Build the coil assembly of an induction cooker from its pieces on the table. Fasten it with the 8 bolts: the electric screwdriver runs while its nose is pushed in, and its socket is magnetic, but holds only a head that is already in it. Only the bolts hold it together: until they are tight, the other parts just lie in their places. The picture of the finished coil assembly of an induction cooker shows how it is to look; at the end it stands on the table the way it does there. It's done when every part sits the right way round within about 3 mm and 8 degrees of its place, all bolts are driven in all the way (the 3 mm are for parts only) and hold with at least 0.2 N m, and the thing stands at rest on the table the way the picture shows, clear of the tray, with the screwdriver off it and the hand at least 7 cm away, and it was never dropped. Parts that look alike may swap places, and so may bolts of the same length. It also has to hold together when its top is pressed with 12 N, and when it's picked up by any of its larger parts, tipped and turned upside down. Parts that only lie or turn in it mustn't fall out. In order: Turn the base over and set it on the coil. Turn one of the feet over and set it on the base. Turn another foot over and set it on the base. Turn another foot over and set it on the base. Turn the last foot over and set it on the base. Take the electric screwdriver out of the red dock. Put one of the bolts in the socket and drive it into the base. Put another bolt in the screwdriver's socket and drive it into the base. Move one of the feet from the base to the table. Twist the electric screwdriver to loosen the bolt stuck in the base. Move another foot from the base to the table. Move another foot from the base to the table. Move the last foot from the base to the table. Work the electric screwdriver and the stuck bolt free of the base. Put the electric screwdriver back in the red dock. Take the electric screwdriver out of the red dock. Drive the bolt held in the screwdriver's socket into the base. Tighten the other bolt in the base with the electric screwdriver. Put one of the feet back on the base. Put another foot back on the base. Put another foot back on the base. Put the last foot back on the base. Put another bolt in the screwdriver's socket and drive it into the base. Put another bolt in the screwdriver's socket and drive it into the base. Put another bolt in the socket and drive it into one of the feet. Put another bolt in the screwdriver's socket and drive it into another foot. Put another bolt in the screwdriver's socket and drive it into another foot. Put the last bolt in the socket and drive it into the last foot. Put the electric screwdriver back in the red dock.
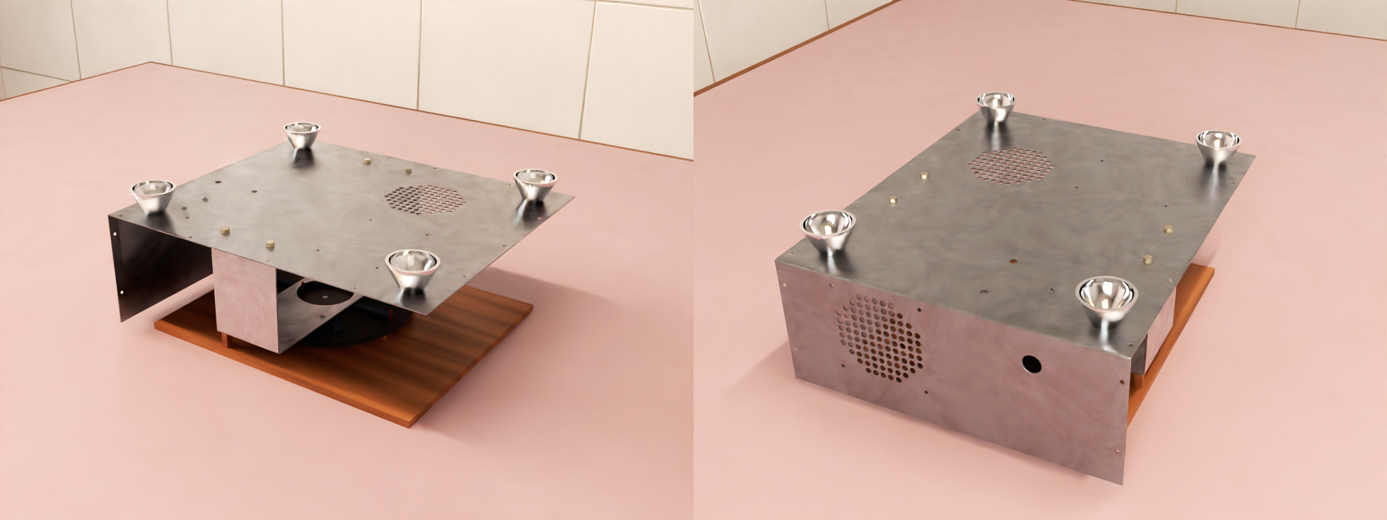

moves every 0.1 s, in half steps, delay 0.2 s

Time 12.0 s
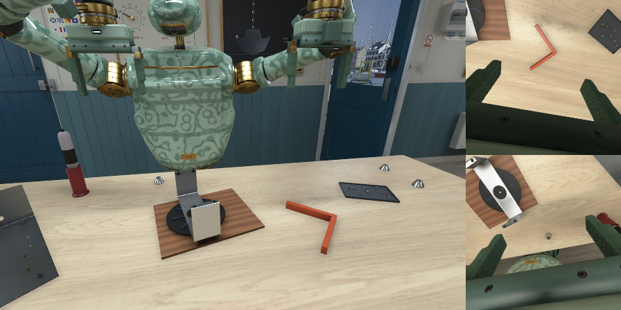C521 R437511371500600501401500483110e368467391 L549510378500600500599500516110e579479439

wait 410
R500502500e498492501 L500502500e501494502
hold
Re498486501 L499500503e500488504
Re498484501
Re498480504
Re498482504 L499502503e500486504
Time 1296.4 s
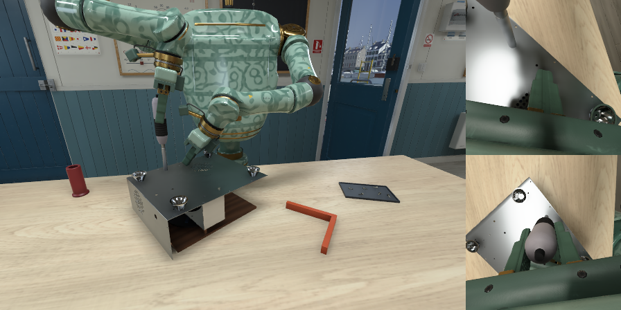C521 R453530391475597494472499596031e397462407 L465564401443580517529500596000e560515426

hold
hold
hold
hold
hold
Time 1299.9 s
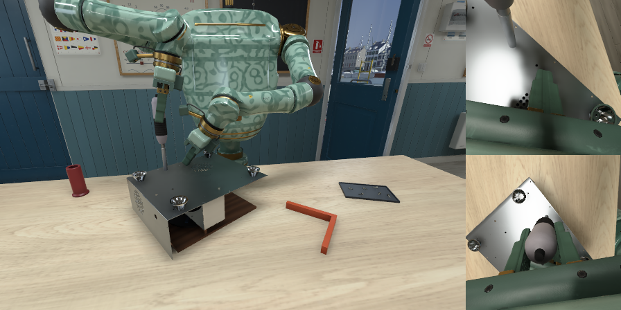C521 R452530392477597491473502596031e395463408 L465564401443580517529500596000e560515426

hold
hold
hold
hold
hold
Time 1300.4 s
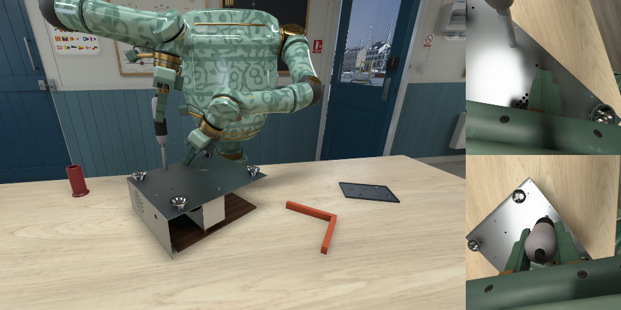C521 R452530392477597491473502596031e395463408 L465564401443580517529500596000e560515426

hold
hold
hold
hold
hold
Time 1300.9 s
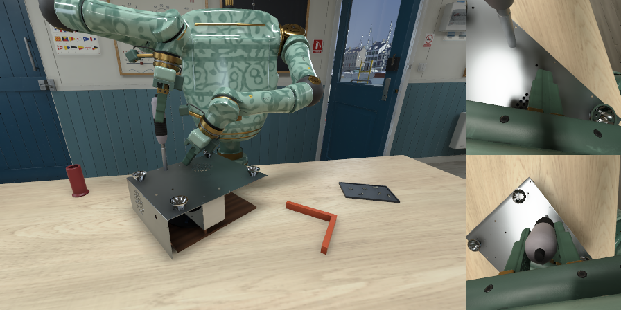C521 R452530392477597491473502596031e395463408 L465564401443580517529500596000e560515426

hold
hold
hold
hold
hold
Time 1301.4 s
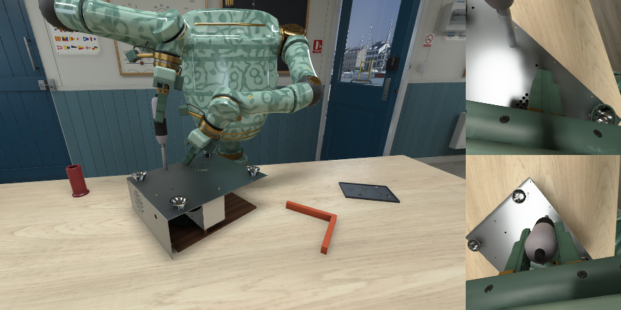C521 R452530392477597491473502596031e395463408 L465564401443580517529500596000e560515426

hold
hold
hold
hold
hold
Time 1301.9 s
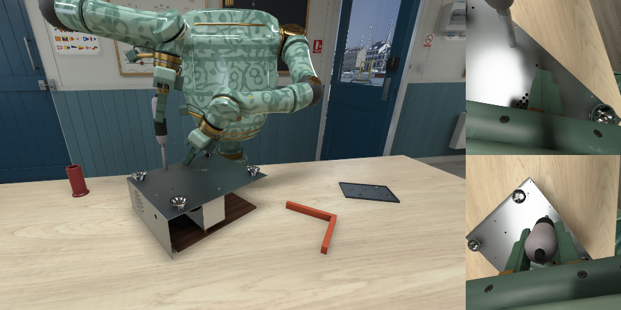C521 R452530392477597491473502596031e395463408 L465564401443580517529500596000e560515426

hold
hold
hold
hold
hold
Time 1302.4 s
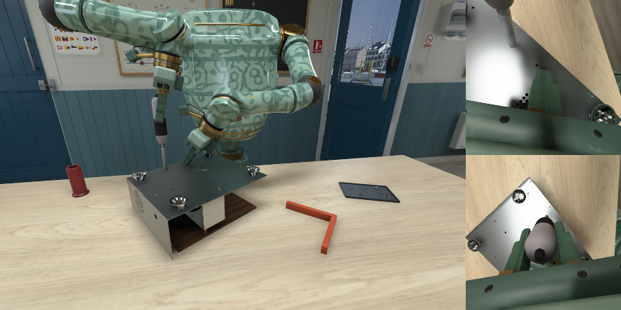C521 R452530392477597491473502596031e395463408 L465564401443580517529500596000e560515426

hold
hold
hold
hold
hold
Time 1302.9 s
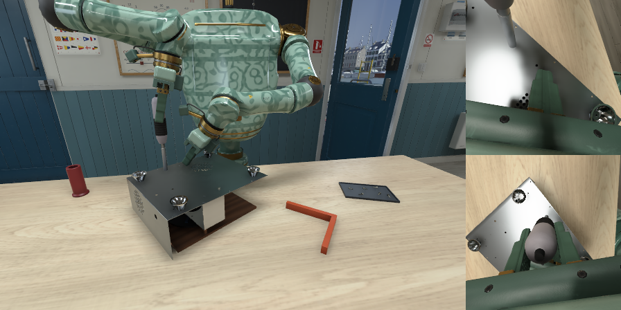C521 R452530392477597491473502596031e395463408 L465564401443580517529500596000e560515426

hold
hold
hold
hold
hold
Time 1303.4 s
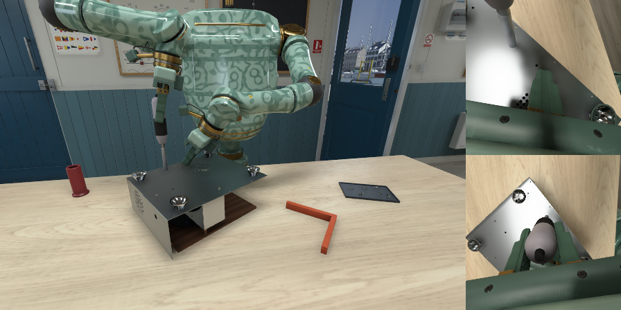C521 R452530392477597491473502596031e395463408 L465564401443580517529500596000e560515426

L504518500
hold
hold
hold
hold
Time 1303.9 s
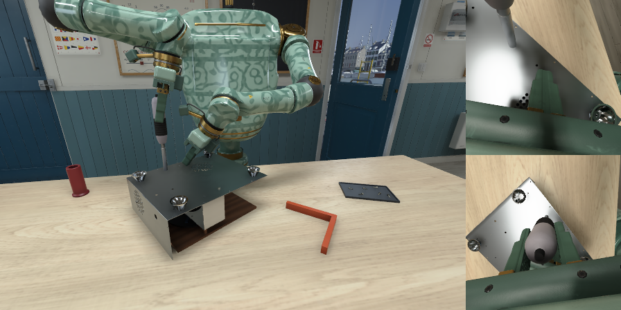C521 R452530392477597491473502596031e395463408 L465564401442580517529500596000e560515426

hold
hold
hold
hold
hold
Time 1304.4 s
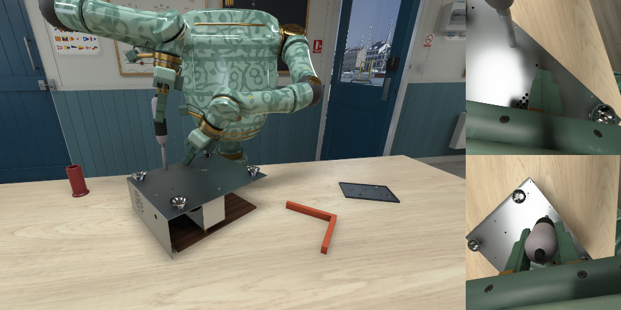C521 R452530392477597491473502596031e395463408 L465564401442580517529500596000e560515426

hold
hold
hold
hold
hold
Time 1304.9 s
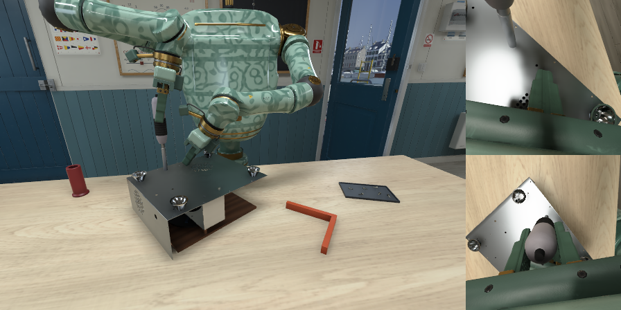C521 R452530392477597491473502596031e395463408 L465564401442580517529500596000e560515426

hold
hold
hold
hold
hold
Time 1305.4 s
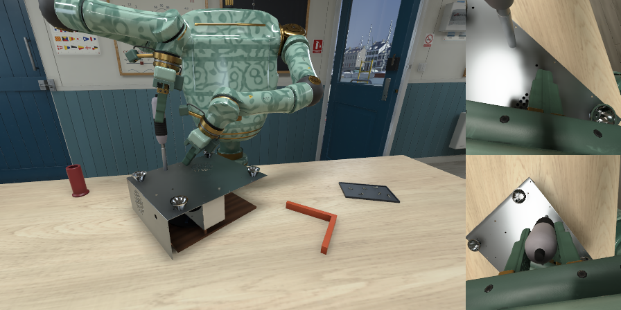C521 R452530392477597491473502596031e395463408 L465564401442580517529500596000e560515426

hold
hold
hold
hold
hold
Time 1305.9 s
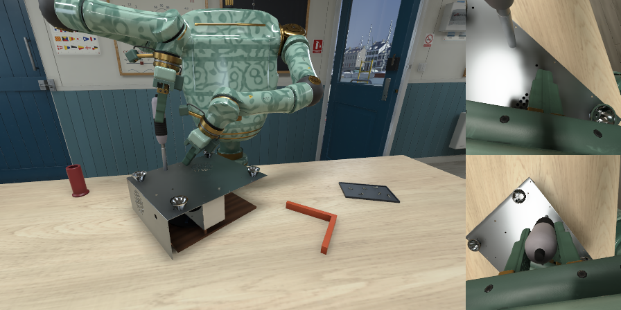C521 R452530392477597491473502596031e395463408 L465564401442580517529500596000e560515426

hold
hold
hold
hold
hold
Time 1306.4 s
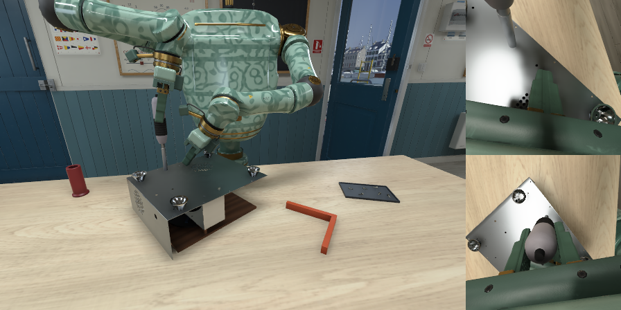C521 R452530392477597491473502596031e395463408 L465564401442580517529500596000e560515426

hold
hold
hold
hold
hold
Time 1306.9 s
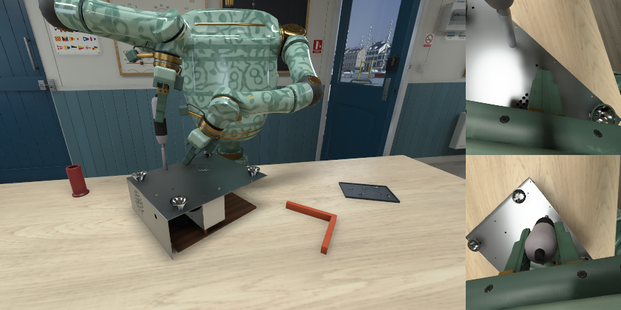C521 R452530392477597491473502596031e395463408 L465564401442580517529500596000e560515426

hold
hold
hold
hold
hold
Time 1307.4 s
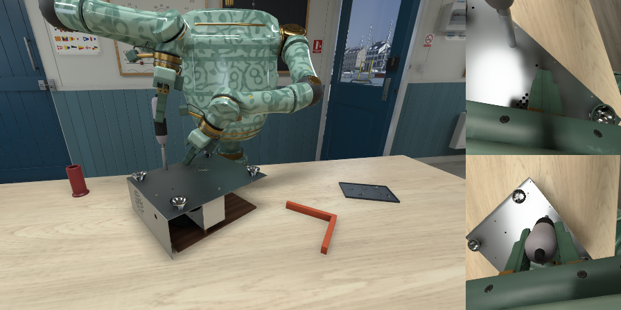C521 R452530392477597491473502596031e395463408 L465564401442580517529500596000e560515426

hold
hold
hold
hold
hold
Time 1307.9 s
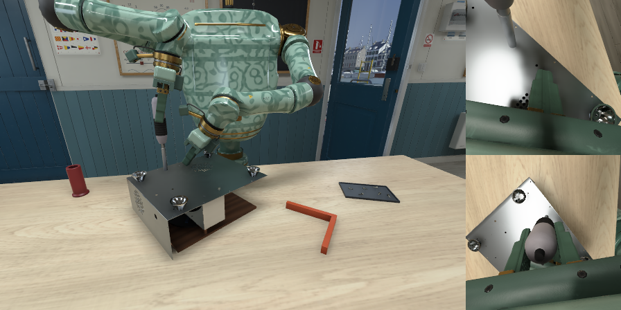C521 R452530392477597491473502596031e395463408 L465564401442580517529500596000e560515426

hold
hold
hold
hold
hold
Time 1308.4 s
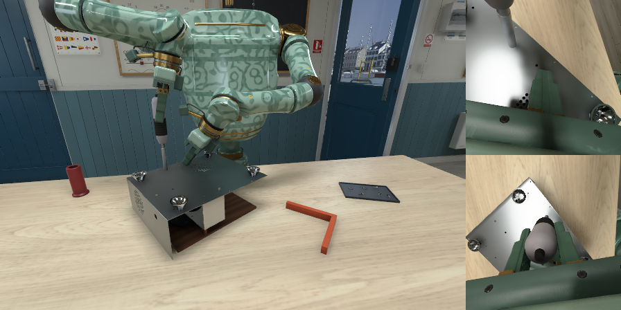C521 R452530392477597491473502596031e395463408 L465564401442580517529500596000e560515426

hold
hold
hold
hold
hold
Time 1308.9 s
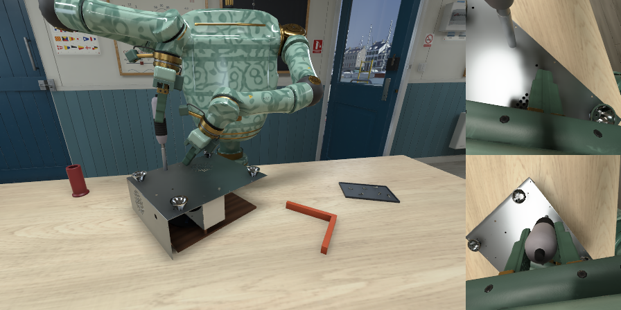C521 R452530392477597491473502596031e395463408 L465564401442580517529500596000e560515426

hold
hold
hold
hold
hold
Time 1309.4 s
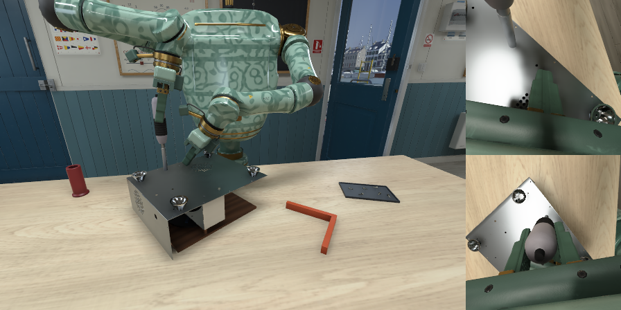C521 R452530392477597491473502596031e395463408 L465564401442580517529500596000e560515426

hold
hold
hold
hold
hold
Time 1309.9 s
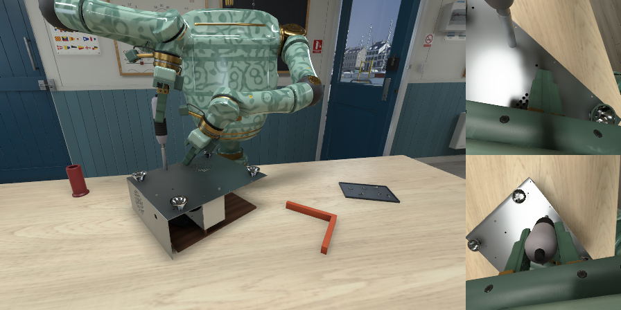C521 R452530392477597491473502596031e395463408 L465564401442580517529500596000e560515426

hold
hold
hold
hold
hold
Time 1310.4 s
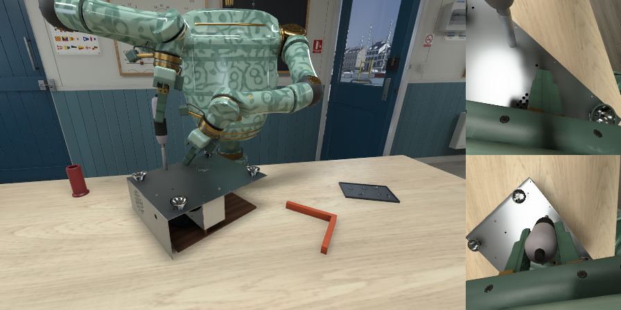C521 R452530392477597491473502596031e395463408 L465564401442580517529500596000e560515426

hold
hold
hold
hold
hold
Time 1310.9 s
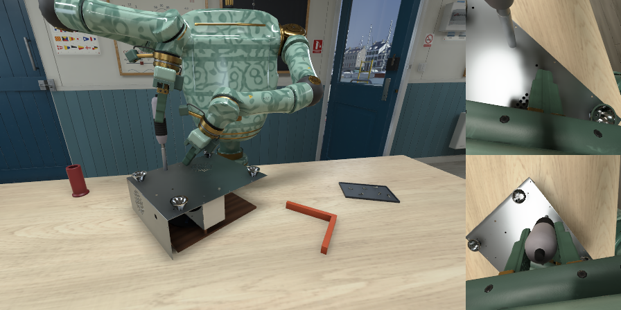C521 R452530392477597491473502596031e395463408 L465564401442580517529500596000e560515426

hold
hold
R501498497500500500500
L504516500
R502496499497500499500
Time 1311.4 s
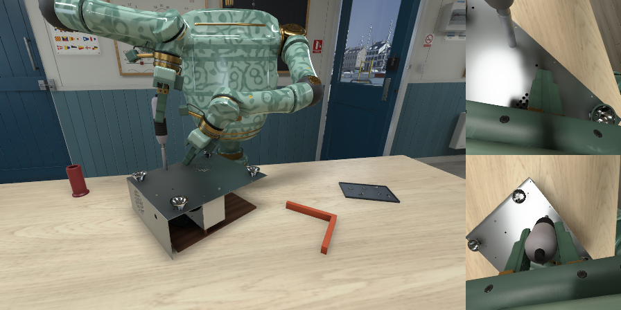C521 R452530392477597491473503596031e395463408 L465564401442580517529500596000e560515426

hold
R502498499 L503514498
R502498499 L503512498
R502498499499498498500
hold
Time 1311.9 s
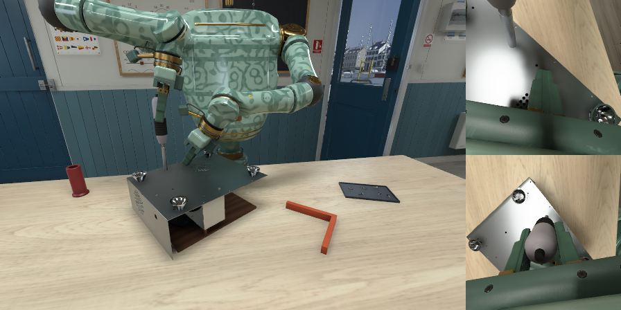C521 R452530393477597489473504596031e395463408 L465564401443580518529500596000e559515426

R501498497499500498500
hold
hold
hold
hold
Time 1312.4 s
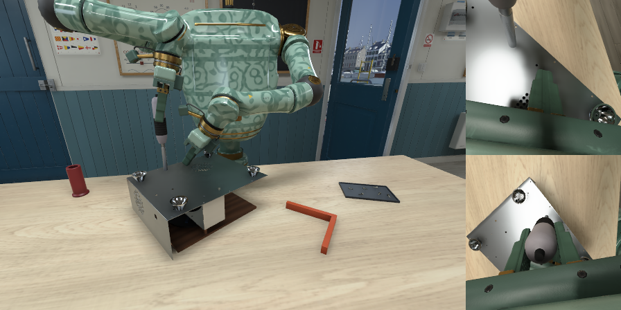C521 R452530393477597489473504596031e394463409 L465564401443580518529500596000e559515426

hold
hold
hold
L503506498
L503498498
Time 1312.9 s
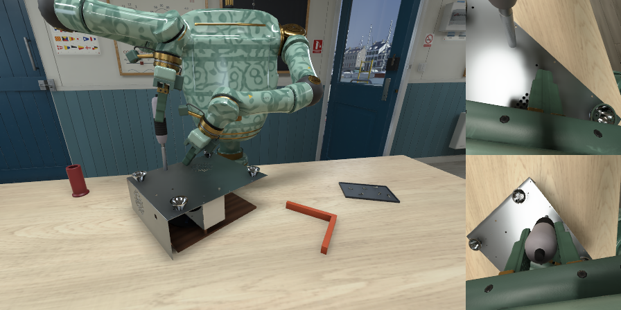C521 R452530393477597489473504596031e394463409 L465564401443580518529500596000e559515426

L507490503499502498500
L509482515501506502500
L512488528500510504500
L515498540501514506500
L514510536503512505500
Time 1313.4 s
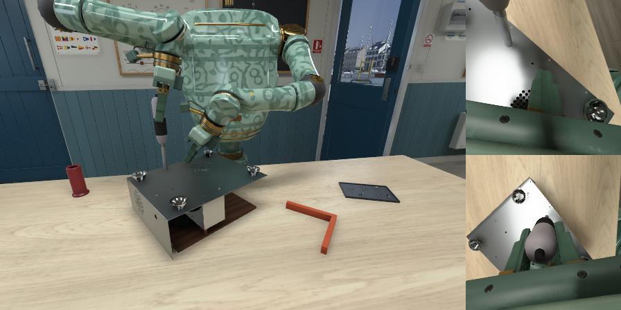C521 R452530393478597489473504596031e394463409 L467562404443580520533500594000e562515426

L510518520502506503500
L504516507501502502500
hold
hold
hold
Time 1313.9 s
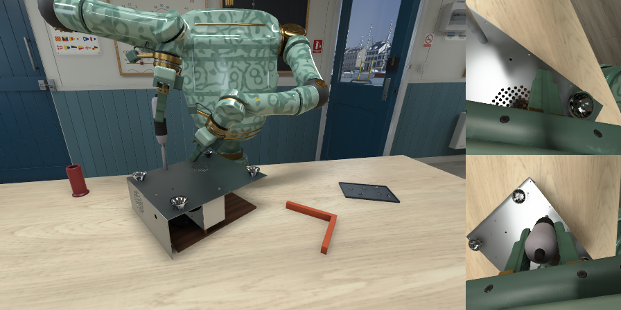C521 R452530393477597489473504596031e394463409 L469564408442578524539500592000e565517428

hold
hold
hold
hold
L500504500500502500500
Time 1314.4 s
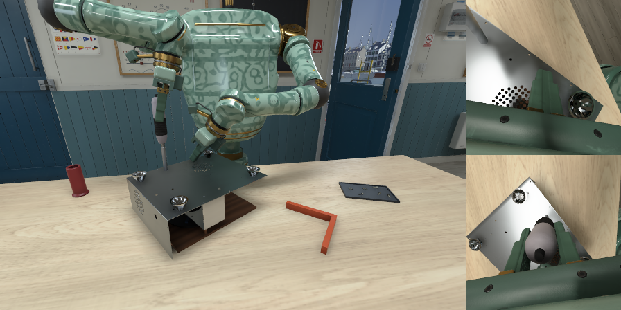C521 R452530393477597489473504596031e394463409 L469564408442578524539500592000e565517428

hold
L499508498
L499510498502500499500
hold
L499512498
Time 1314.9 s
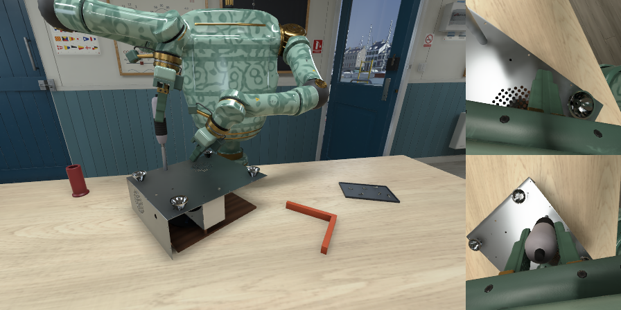C521 R452530393477597489473504596031e394463409 L469564408442577525540500592000e565517428

hold
L499514498
hold
hold
hold
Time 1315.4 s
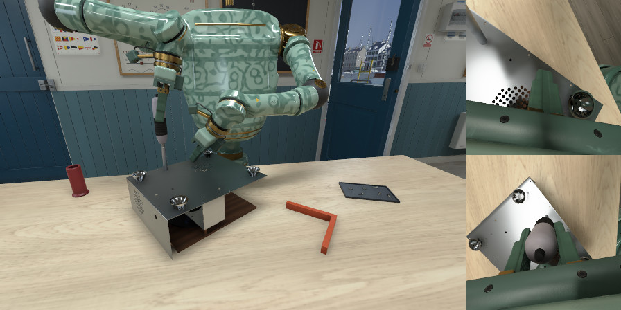C521 R452530393477597489473504596031e394463409 L469564408441577526540500592000e565518428

hold
hold
hold
hold
hold
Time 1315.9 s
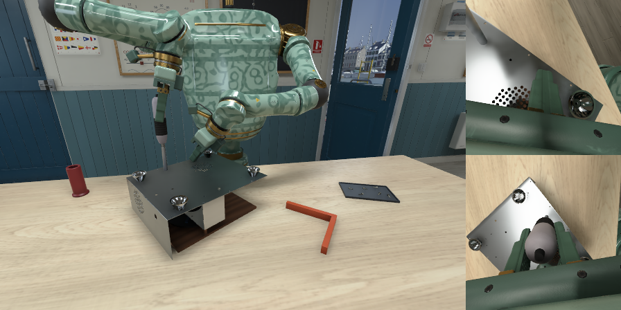C521 R452530393477597489473504596031e394463409 L469564408441577526540500592000e565518428

hold
L499516498
hold
hold
hold
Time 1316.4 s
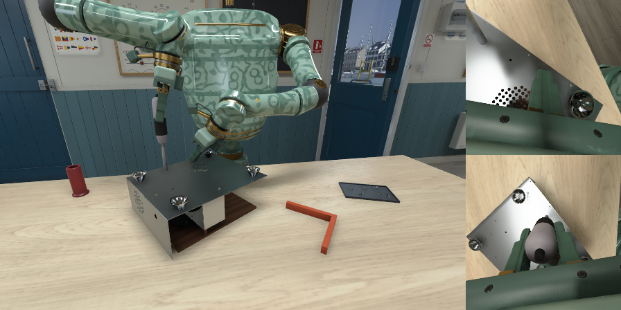C521 R452530393477597489473505596031e394463409 L469564408441577526540500592000e565518428

hold
hold
hold
hold
hold
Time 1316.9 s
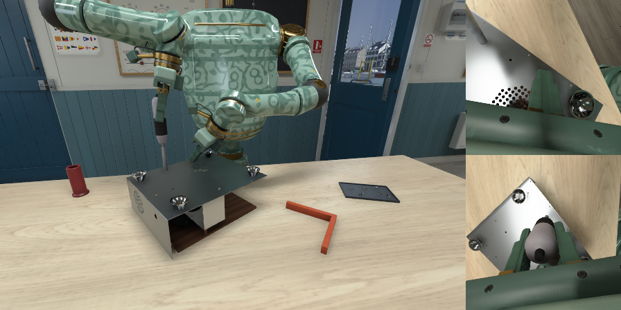C521 R452530393477597489473505596031e394463409 L469564408441577526540500592000e565518428

hold
hold
hold
hold
hold
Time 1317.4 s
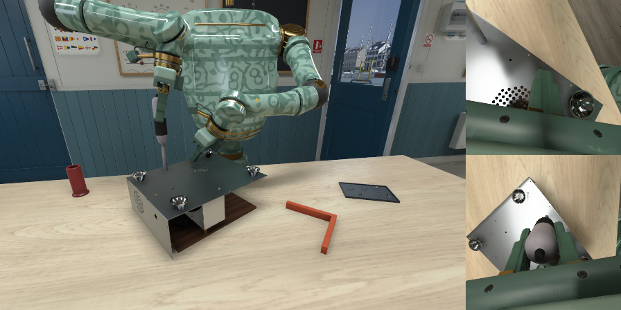C521 R452530393477597489473504596031e394463409 L469564408441577526540500592000e565518428

L500518500
hold
hold
L500520500
hold
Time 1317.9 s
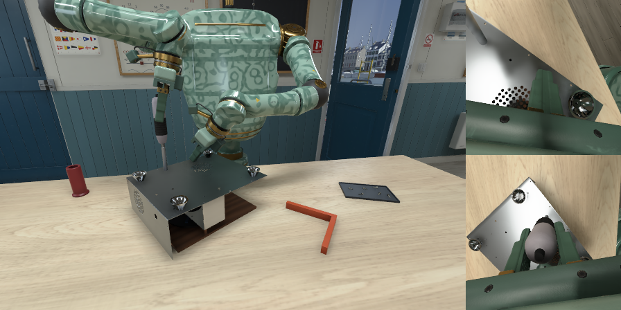C521 R452530393477597489473504596031e394463409 L469564408441577526540500592000e565518428

hold
hold
hold
hold
hold
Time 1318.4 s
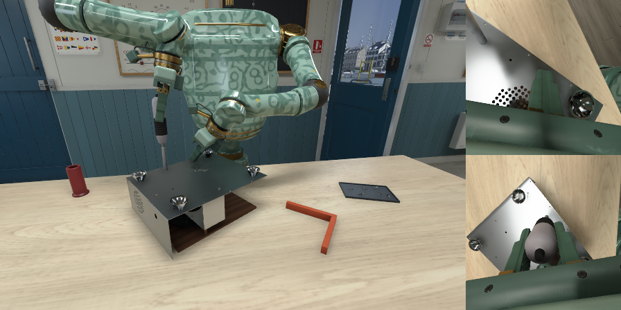C521 R452530393477597489473505596031e394463409 L469564408441576526540500592000e565518428

hold
hold
hold
hold
hold
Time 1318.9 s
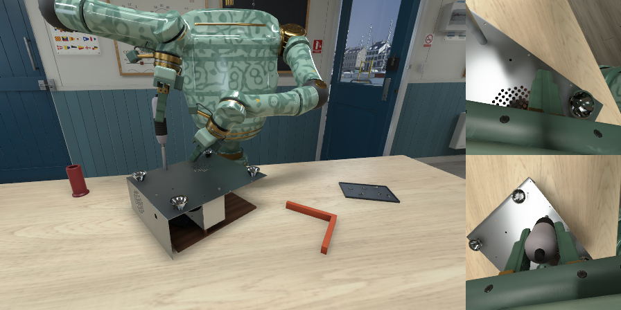C521 R452530393477597489473505596031e394463409 L469564408441576526540500592000e565518428

hold
hold
hold
hold
hold
